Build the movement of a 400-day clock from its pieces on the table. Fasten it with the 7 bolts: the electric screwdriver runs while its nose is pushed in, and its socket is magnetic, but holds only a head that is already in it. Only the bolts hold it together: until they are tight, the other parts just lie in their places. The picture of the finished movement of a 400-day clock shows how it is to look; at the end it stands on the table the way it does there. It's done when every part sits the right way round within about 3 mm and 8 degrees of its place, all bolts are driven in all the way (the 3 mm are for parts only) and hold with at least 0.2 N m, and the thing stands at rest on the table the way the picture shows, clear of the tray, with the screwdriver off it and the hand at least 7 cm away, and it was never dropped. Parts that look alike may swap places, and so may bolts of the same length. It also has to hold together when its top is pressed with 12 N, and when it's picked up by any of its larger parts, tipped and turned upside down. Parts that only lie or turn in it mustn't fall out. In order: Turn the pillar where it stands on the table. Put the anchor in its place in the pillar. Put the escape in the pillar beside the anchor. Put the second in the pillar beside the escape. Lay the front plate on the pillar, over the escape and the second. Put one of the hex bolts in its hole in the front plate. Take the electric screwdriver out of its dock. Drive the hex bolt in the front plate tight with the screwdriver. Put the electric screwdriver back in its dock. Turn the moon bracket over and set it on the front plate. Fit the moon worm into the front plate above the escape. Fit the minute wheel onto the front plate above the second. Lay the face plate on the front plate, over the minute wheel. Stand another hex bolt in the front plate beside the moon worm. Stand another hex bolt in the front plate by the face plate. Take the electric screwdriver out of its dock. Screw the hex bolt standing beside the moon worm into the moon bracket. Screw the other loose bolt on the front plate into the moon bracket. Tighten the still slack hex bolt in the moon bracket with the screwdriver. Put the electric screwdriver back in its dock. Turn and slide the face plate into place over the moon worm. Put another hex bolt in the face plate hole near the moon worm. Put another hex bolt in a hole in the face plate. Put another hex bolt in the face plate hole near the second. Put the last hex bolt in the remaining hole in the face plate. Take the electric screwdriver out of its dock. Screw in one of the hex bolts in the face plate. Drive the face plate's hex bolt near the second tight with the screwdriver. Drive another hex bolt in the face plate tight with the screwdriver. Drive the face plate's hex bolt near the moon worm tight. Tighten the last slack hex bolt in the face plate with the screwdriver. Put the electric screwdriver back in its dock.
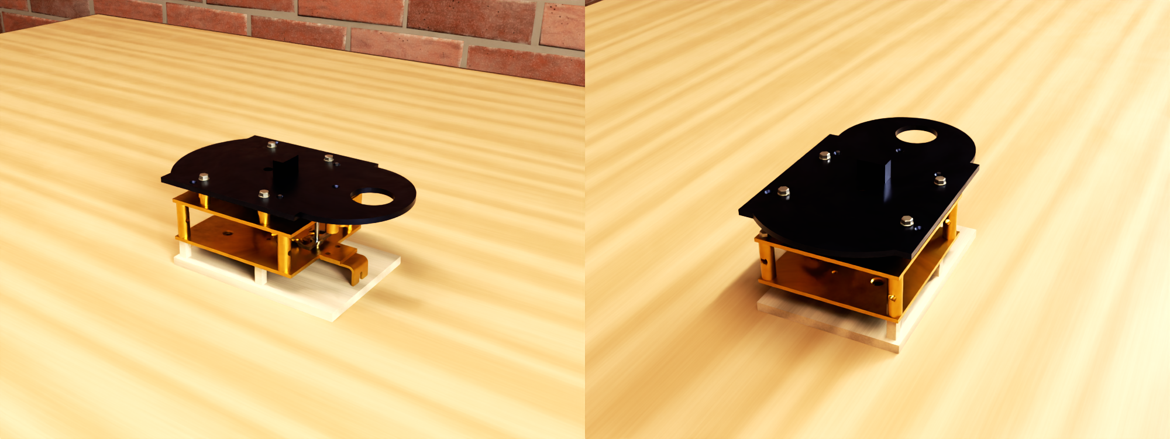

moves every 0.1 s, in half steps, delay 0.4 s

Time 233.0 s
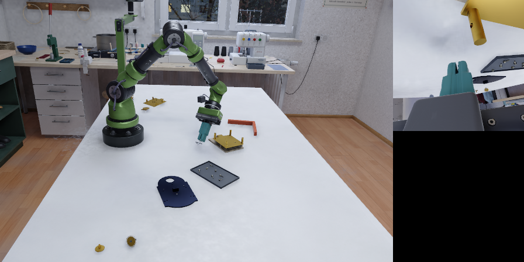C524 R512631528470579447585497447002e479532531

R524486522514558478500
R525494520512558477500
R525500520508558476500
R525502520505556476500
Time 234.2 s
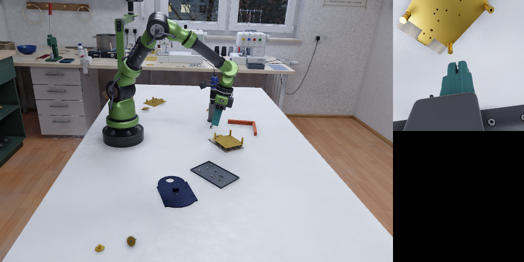C524 R526621541487599499475496403002e468525525

R523510509486552482500
R520514507486548485500
R516520505488540486500
R510524503491528491500
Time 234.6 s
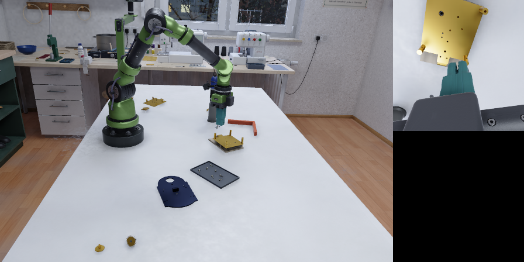C524 R532623544504600494436498423002e467523532

R504524501495514496500
R502520501
R500516500e509506491
R500510500
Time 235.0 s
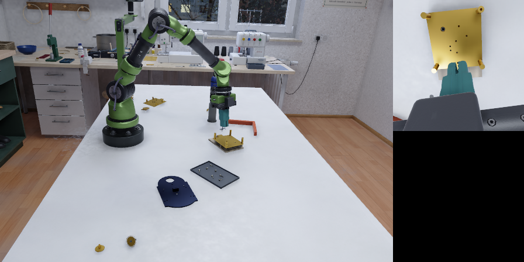C524 R536626545511598482415500447002e470524537

hold
hold
hold
hold
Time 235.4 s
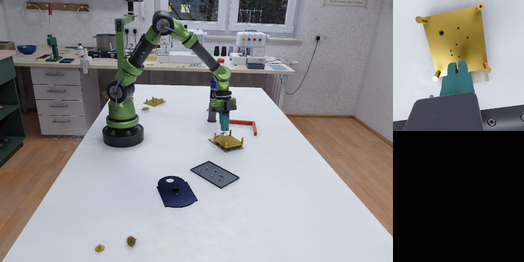C524 R536630546511598481413500451002e473525537

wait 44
R498502499
R498504499
hold
hold
hold
hold
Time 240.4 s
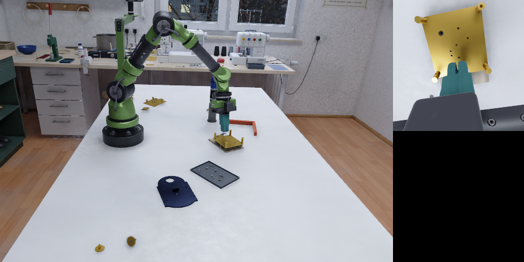C524 R536631545511598481413500451002e473526537

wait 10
R500504500
R500506500
hold
hold
hold
hold
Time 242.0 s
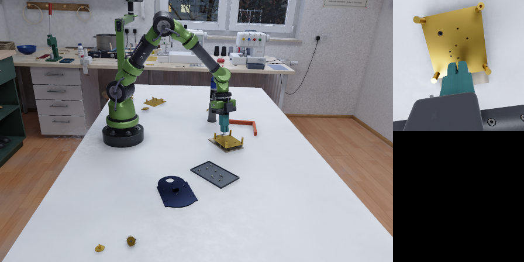C524 R536632545511598481413500451002e473526537

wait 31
R500502500
R500506500503500500500
R500510500
R500510500503502500500
hold
hold
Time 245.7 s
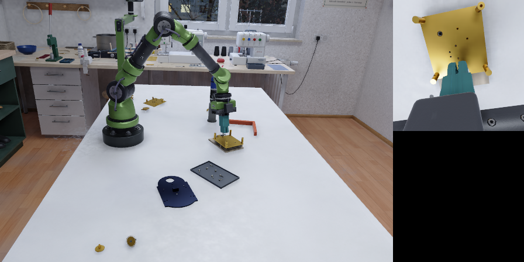C524 R536632545511598481413500451002e473526537

hold
hold
hold
hold
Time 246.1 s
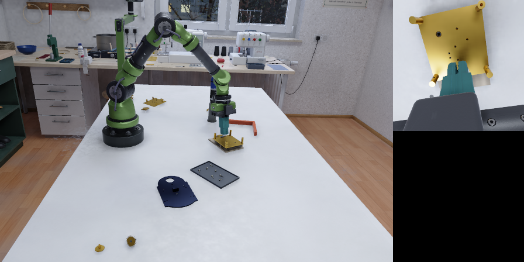C524 R536634545511598483413501451002e474526536

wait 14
R500500500500500500514
R500500500500500500505
hold
hold
hold
hold
R500500500500500500506
hold
hold
hold
hold
hold
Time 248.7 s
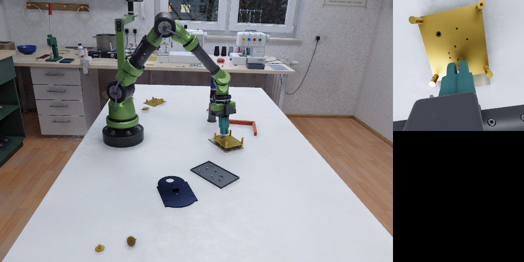C524 R536634545511598483413501451004e474526536

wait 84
R500500500500500500506
R500498500
R500494500500500500509
R500488500
R500482500500500500517
R497476493
R495474484500502500500
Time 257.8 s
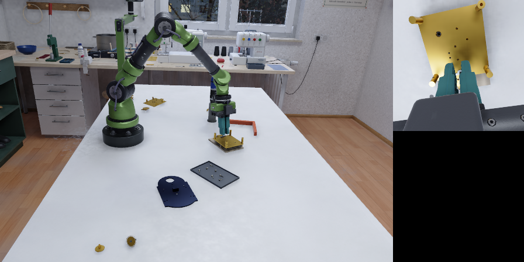C524 R536633545511598483413501451009e474526536

R481478459498508499500
R467484429497514498504
R460488409494516498500
R457490402494518498500
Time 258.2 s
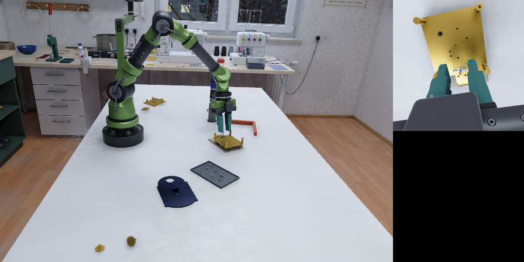C524 R535629544511598483413501452026e470524536

R456492401496518499500
R456494401496518499503
R457496402493518500500
R458498405493516500500
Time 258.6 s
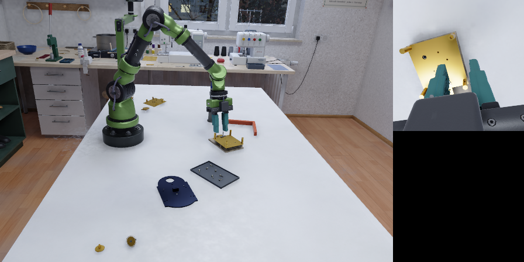C524 R530626531511597479409501459030e464521534

R456496407494516498500
R456496407496518499503
R456496407494518501500
R458498405493518500500
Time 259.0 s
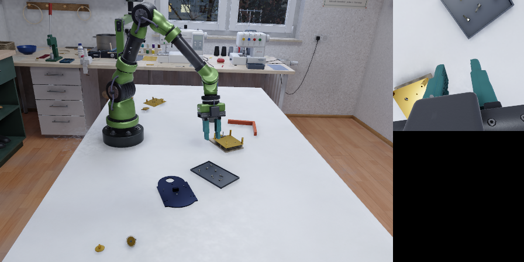C524 R519624507508596474404501473033e456518531

R459500403493518500500
R459500403494518501500
R456502404494518501500e499510464
R454502403493516500504
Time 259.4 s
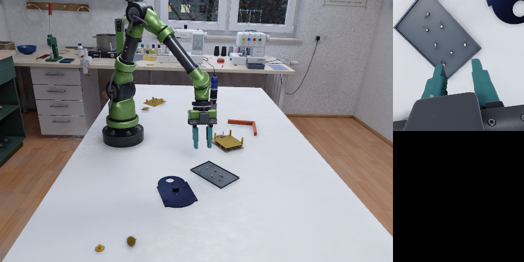C524 R510624489505595470401500484036e454518529

R454502403493516500500
R456502404494516501505e511516468
R456502404494518501500
R457500402494518501500e519522467
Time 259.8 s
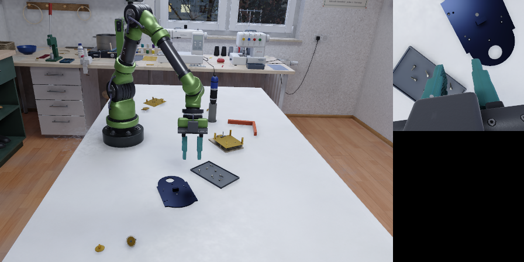C524 R500624465500594465400500500036e453520520

R454502403494518501500e523526468
R455502406494518501500
R455508406493518503504e525534462
R456514404493516503500e532542459
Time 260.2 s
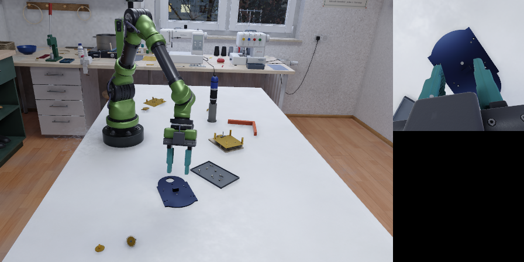C524 R490624444495592461401500513041e456524513

R458522408494514501497e530548455
R458528415494516501500
R464534427494514501500e522554456
R472536440494512501500
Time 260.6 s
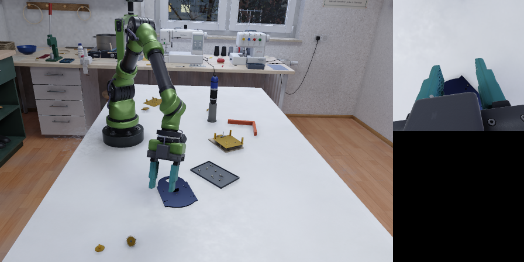C524 R480626423488590459403499526045e461532504

R482530457496508502500e519544474
R488520472
R496510485
hold
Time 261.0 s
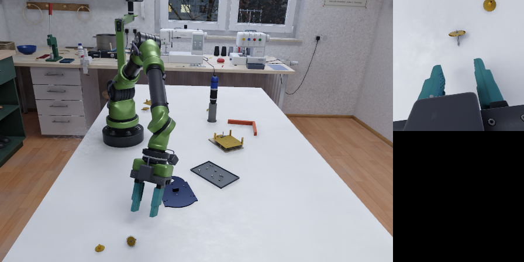C524 R472632406483589458407499536042e466543494

hold
hold
R502500501500502500500
hold
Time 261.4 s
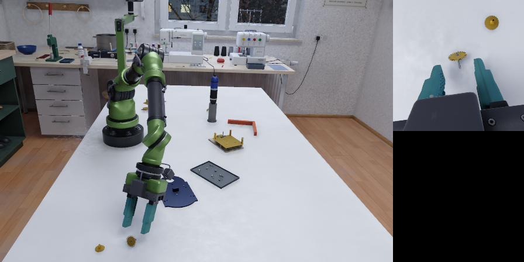C524 R469636400481588457408499539042e467548491

R500500500
hold
hold
hold
hold
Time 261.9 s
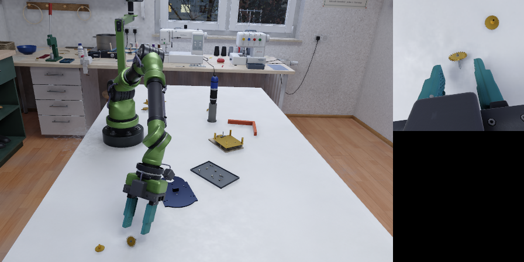C524 R469636400481588457408499539042e467548491

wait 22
R500500500500500500497
R498506496
R495516489498500499500
R494520488e509518491
R494520491
R499518492
R499518492
R499510494
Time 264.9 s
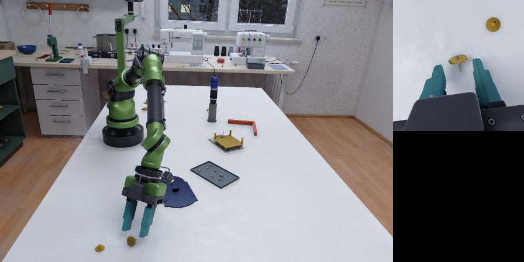C524 R468639399481588457408499540039e468550490

R498504499499502502503
hold
R500500500500500500497
hold
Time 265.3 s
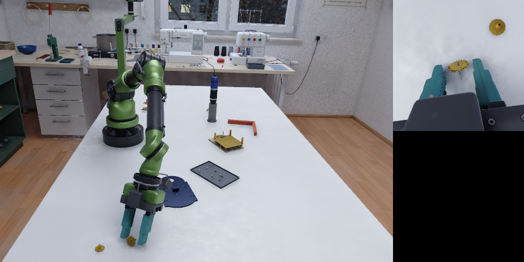C524 R468642397481588457408500539039e468553488

hold
R500500500500500500497
hold
R500500500500500500497
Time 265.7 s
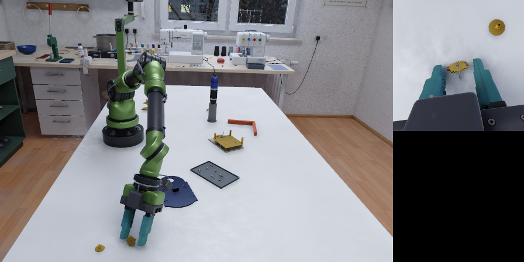C524 R468642397480588456408499540037e468553488

hold
R500500500500500500497
hold
R500500500500500500497
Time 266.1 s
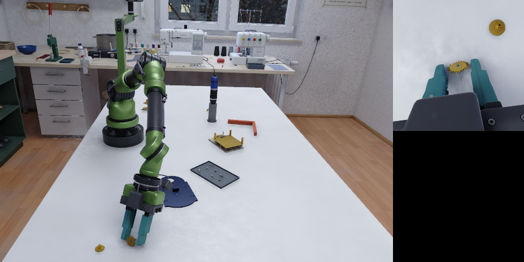C524 R468642397480588456408499540031e468553488

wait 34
R500496500
R500490500
R499480502
R501470506503500500500
R508466526510498497500
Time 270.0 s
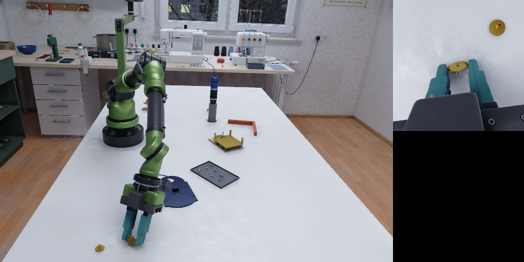C524 R468642397480588456408499540028e468553488

R519466556517498493500
R527472579523496489500
R531478590527496490500e491456536
R533484598530496490500e500464537
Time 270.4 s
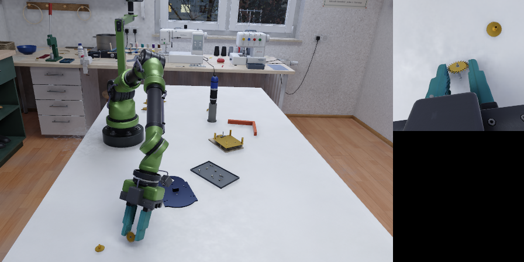C524 R468637398481589458408499540028e467549490

R538490604534496487500
R539496607534496487500
R540498605534496487500
R539498607534494487500
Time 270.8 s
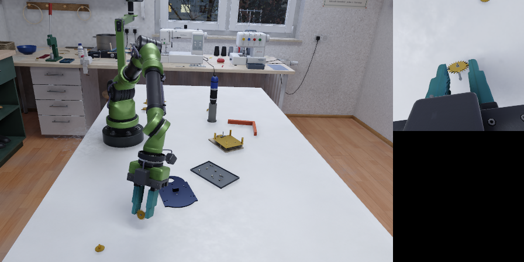C524 R474631415488596473407499537028e465539498

R536500607534494487500
R534500606534496490500
R533498605534496490500
R533496605534496490500
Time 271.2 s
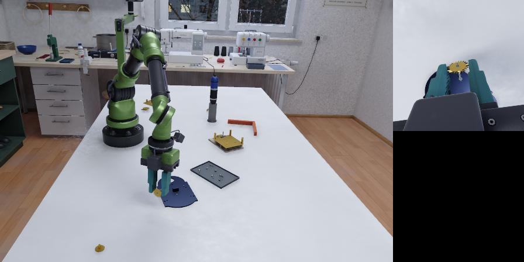C524 R482630438498600497406499534028e462533504

R531498604534496490500
R531498607534496490500
R533498608535494489500
R533500608534494490500
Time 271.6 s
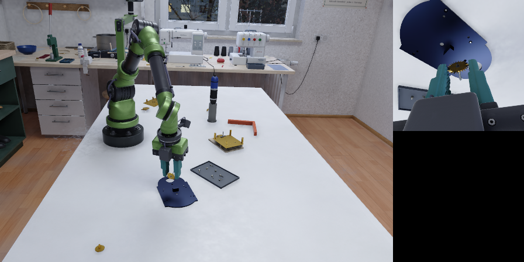C524 R489629461506598521405499530028e461529507

R533500605534496490500
R534502603534496490500
R533506601533496492500
R530512598532496493500
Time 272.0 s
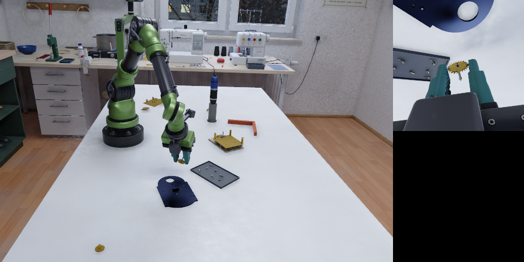C524 R496629484512588545403499526028e460528509

R526518593530496492500
R523524581527496493500
R521526567524496495500
R515522548517498497500
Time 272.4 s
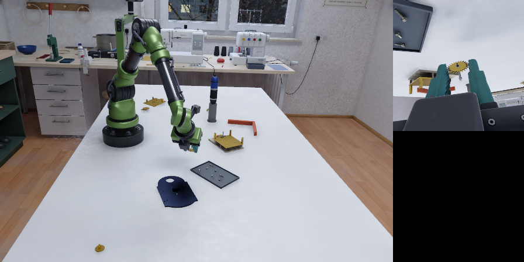C524 R504630506515574566403499523028e463530508

R510516530510500497500
R504508515504500498500
hold
R500500500
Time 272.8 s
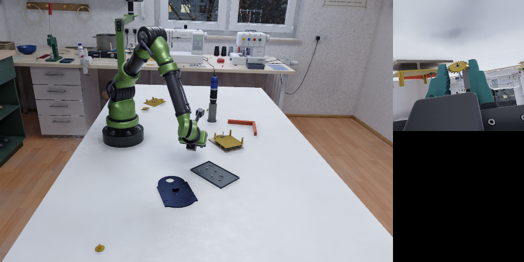C524 R508635523516559579402499520028e469536504

hold
hold
hold
hold
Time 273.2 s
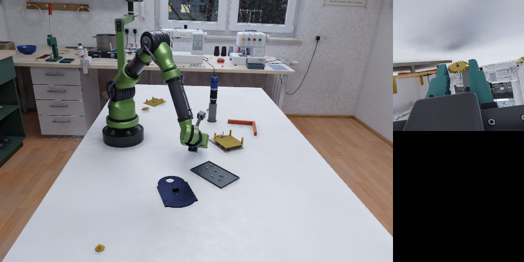C524 R509636526516557581402500520028e470537504

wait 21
R501506498
R501514498
R501518498
R501518498
R500512500
hold
hold
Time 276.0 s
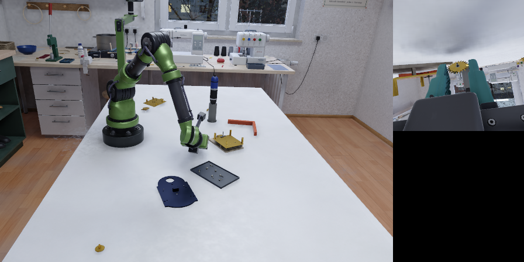C524 R509638526516556581402500520028e471539503

hold
hold
hold
hold
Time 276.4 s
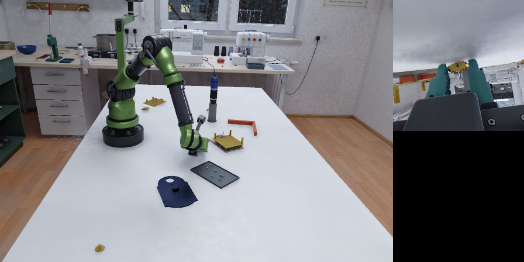C524 R509640525516556581402500520028e471540502

hold
hold
hold
hold
hold
hold
R500502500500500500516
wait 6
